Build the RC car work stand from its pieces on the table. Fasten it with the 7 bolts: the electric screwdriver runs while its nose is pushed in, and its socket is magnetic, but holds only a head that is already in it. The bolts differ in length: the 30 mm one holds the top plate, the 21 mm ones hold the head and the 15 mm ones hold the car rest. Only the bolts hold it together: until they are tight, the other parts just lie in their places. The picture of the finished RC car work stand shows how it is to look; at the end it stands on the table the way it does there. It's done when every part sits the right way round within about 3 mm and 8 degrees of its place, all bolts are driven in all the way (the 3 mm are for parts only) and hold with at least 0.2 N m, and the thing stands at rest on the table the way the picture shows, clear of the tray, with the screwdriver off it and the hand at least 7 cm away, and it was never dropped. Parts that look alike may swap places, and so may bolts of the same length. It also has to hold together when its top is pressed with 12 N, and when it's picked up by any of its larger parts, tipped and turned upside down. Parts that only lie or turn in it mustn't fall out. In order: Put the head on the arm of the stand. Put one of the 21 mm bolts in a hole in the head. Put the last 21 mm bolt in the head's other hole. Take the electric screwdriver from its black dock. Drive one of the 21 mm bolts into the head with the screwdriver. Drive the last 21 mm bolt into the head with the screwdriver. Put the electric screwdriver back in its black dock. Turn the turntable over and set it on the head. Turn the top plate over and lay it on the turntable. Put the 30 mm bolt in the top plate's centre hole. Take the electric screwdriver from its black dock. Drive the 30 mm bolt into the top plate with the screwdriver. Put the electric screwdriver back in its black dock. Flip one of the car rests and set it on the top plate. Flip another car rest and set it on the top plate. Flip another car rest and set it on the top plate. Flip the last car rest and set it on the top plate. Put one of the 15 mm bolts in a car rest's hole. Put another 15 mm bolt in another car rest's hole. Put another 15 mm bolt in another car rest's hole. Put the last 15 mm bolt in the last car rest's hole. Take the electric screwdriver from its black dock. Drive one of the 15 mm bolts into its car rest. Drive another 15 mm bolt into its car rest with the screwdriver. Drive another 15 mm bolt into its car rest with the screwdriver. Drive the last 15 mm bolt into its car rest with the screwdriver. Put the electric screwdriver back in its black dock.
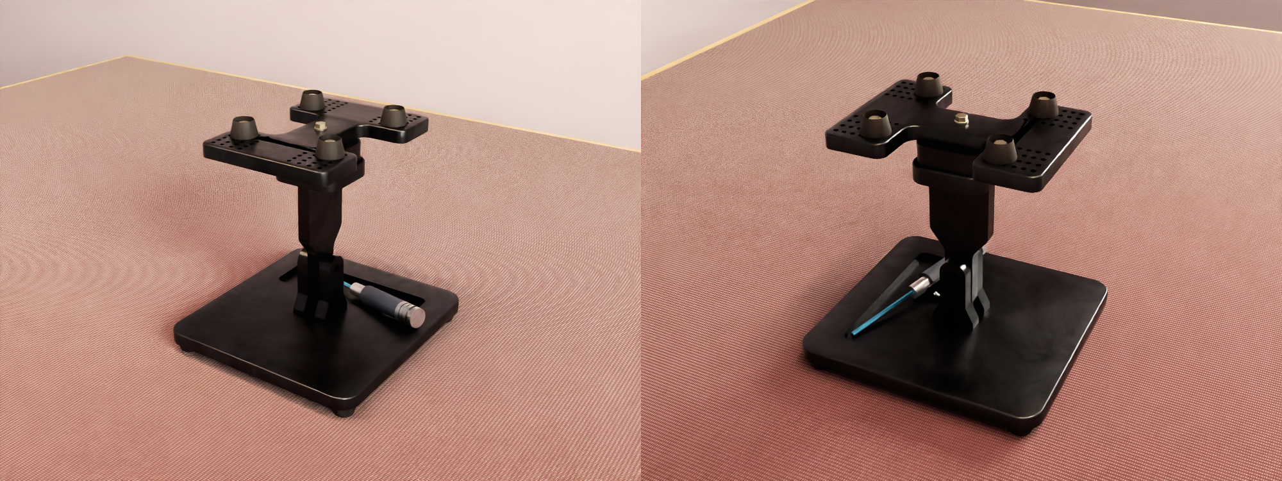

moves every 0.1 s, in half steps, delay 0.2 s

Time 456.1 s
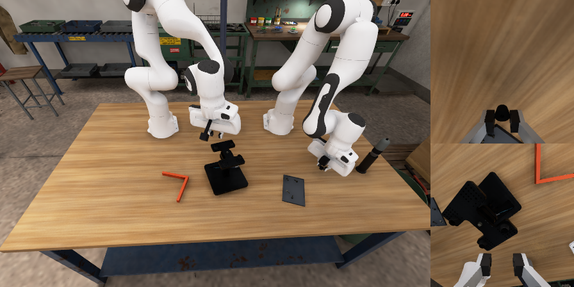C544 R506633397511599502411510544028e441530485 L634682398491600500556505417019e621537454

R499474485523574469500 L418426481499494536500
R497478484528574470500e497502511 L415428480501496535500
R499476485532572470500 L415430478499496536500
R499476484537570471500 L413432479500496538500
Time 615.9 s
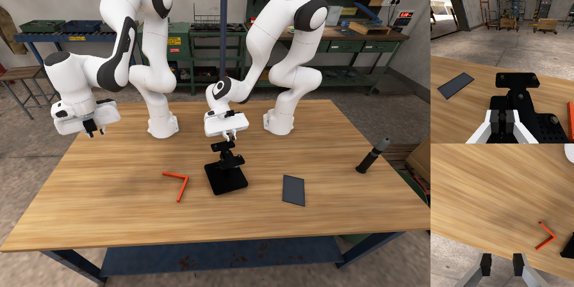C544 R391627391499600500588501547028e434530493 L523644403530534411405500468008e583535467

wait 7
L500502500
hold
L500502500
L500502500
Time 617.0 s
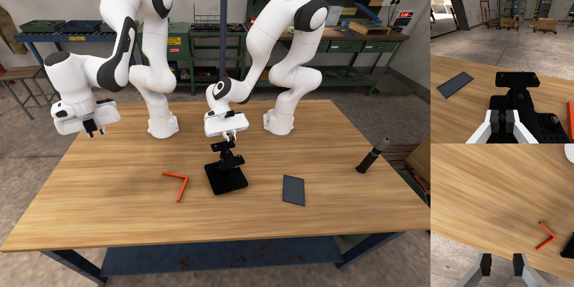C544 R391627391499600500588501547028e434530493 L523645403530534411405499468008e583535467

hold
hold
hold
hold
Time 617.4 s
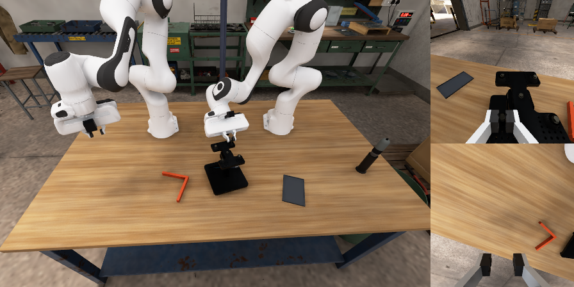C544 R391627391499600500588501547028e434530493 L523645403530534411405499468008e583535466

Le495498510
L500500500500500500507
hold
hold
hold
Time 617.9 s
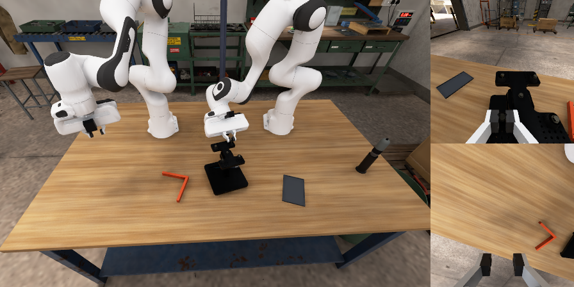C544 R391627391499600500588501547028e434530493 L523645403529534411405499468013e582535467

L500496500
L500492500
L497486505
L496480514
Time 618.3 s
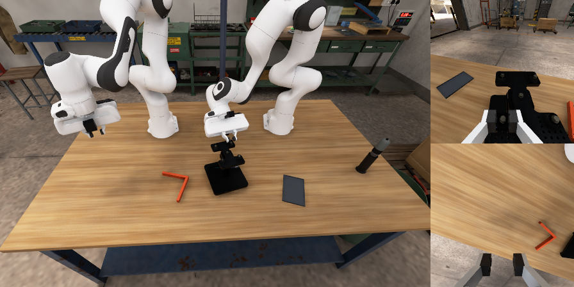C544 R391627391499600500588501547028e434530493 L523645403530534411405499468015e582535468

L491478524
L488482534
L489488535
L491490528
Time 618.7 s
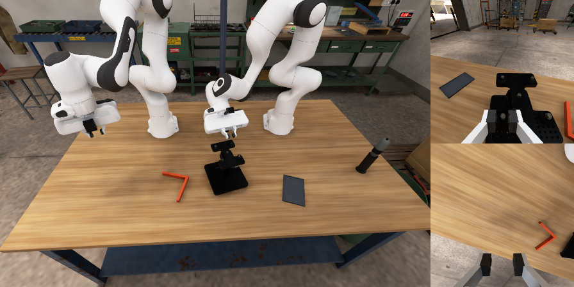C544 R391627391499600500588501547028e433530493 L522641406529534411405499468015e584533472

L493494517
L496498508
hold
hold
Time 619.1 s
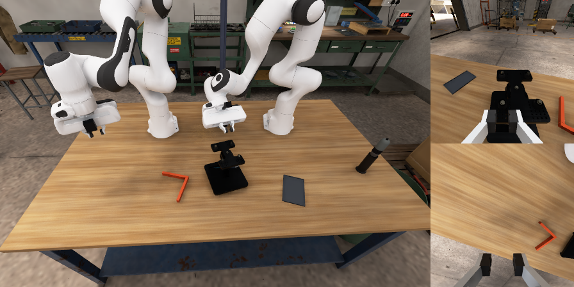C544 R391627391499600500588501547028e434530493 L520639412529534411405499468015e584533476

L500500500
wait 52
L503498501
L508492504503500501500
L518484504505500503505
L537476502512500504500
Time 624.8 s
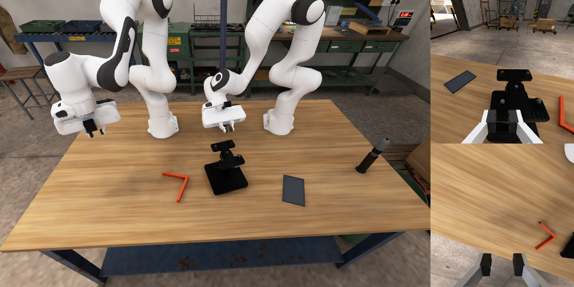C544 R391627391499600500588501547028e434530493 L520639412530534411405499468015e584532476

L559472499519498506506
L578472493527498510500
L592476486532498514504
L597480480535496516500
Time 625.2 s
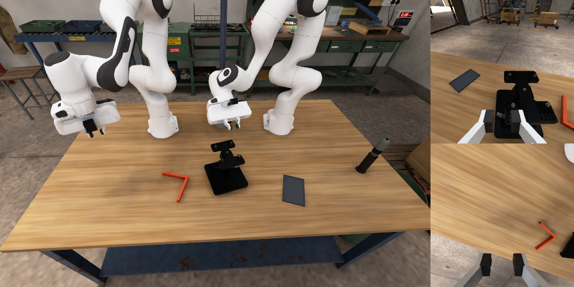C544 R390627391499600500588501547028e433530493 L528635413529542414405499468021e592530491

L599484480535494518503
L601488479534494518500
L602492478532492519504
L605494479530488520500
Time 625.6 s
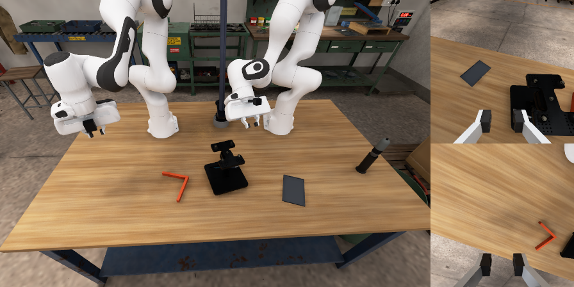C544 R390627391499600500588501547028e433530493 L547630409525563427406497465028e608532511

L606494481529484522504
L604496482526480521500
L602498483524476521504
L604498484522472522500
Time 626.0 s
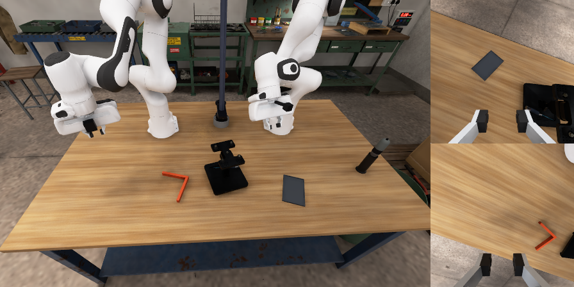C544 R391627391499600500588501547028e433530493 L569628405518581444410491458036e621536518

L605496486522468520504
L606498488519462519500
L606498490517456520503
L607498491515452520500
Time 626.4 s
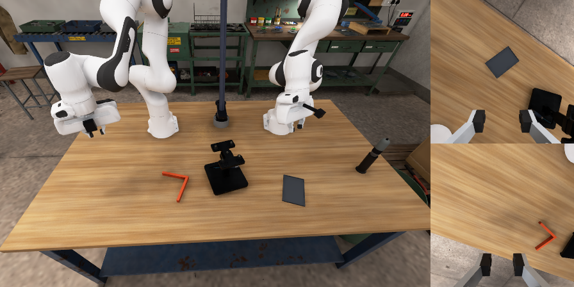C544 R391627391499600500588501547028e433530493 L590628402512591461421485441044e629540522

L608498493515448518504
L606500496514442516500
L607500498514436516504
L607500498511432515500
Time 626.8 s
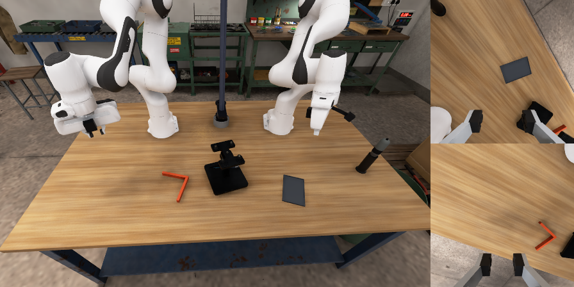C544 R391627391499600500588501547028e434530493 L612628400507597475447483417051e628541523

L609500497511428513503
L609502499510424511500
L608504502510420509500
L606504502507416508500
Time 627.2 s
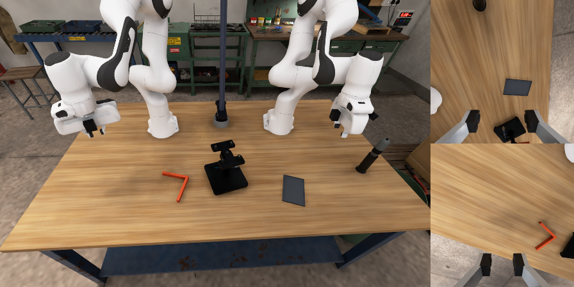C544 R391627391499600500588501547028e434530493 L635628399503599486494486401058e624537518

L607504504506412506500
L608506506506410506500
L606508509508408504505
L604508509508406504500
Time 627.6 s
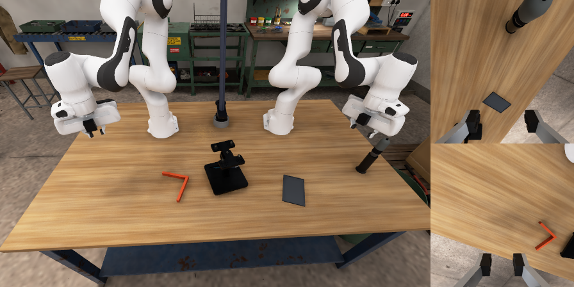C544 R391627391499600500588501547028e434530493 L657628400501600493552493415058e620533508

L600510509505408503500
L591514507504418501497
L576516506504432499500
L553512506502454499500
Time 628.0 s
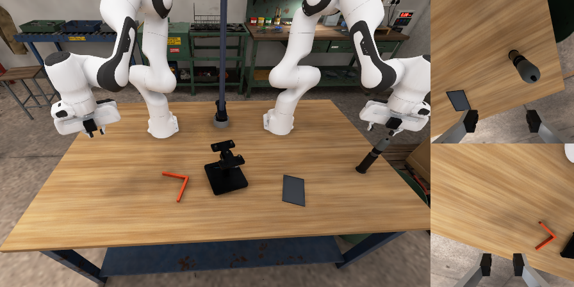C544 R391627391499600500588501547028e434530493 L679630402500600498594500467063e619530494

L532508502502472499500
L515504499
hold
L501500502499500498500
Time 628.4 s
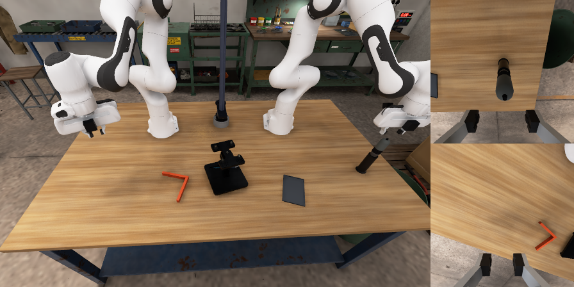C544 R391627391499600500588501547028e434530493 L691633403499600500600501504060e620530484

hold
hold
hold
hold
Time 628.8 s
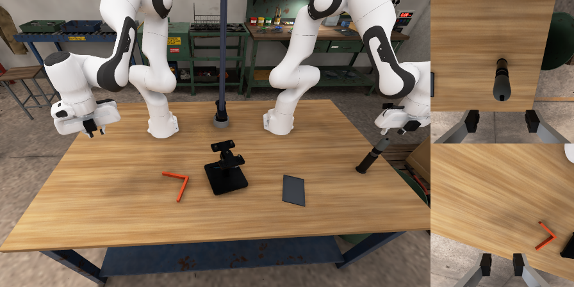C544 R391627391499600500588501547028e434530493 L691633403500600500600500506060e620530484

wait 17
L500506500
L500512500
L500526500
L500538500
L500546500
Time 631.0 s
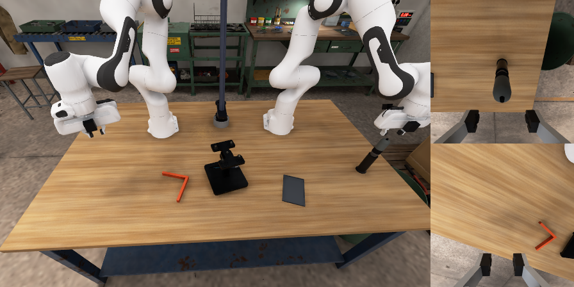C544 R391627391499600500588501547028e434530493 L691634403500600500600500505060e620530483

L500548500
L500542500
L500534500
L500522500
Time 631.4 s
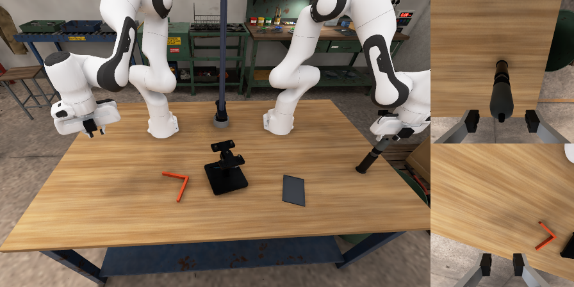C544 R391627391499600500588501547028e434530493 L691643403500600500600500505060e621531476

L500512500
L500504500
hold
hold
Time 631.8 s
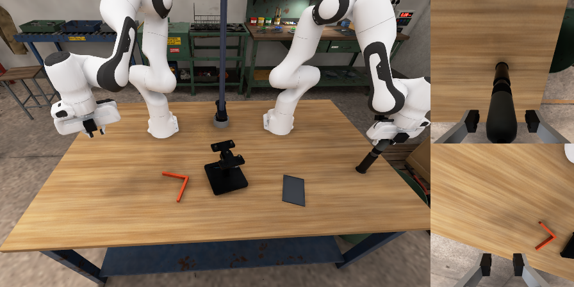C544 R391627391499600500588501547028e434530493 L691648403500600500600500505060e621531472

L500500500500500500460
L500500500500500500460
L500500500500500500460
L500500500500500500460
L500500500500500500461
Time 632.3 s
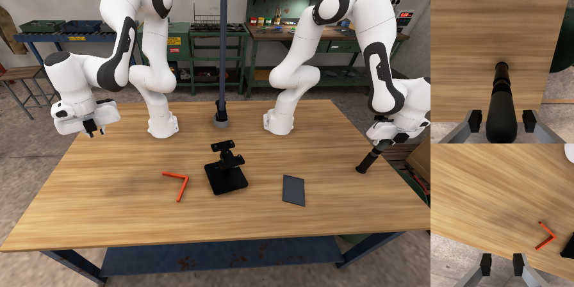C544 R391627391499600500588501547028e434530493 L691648403500600500600500505046e621531472

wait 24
L500494500
L500484500
L500466500
L500444500
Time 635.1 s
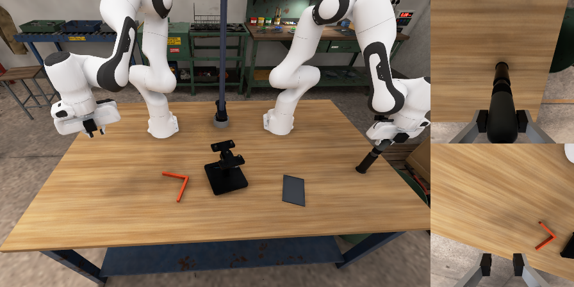C544 R391627391499600500588501547028e434530493 L691648403500600500600500505036e621531472

L500428500
L500416500
L496412501
L492410501e497500560
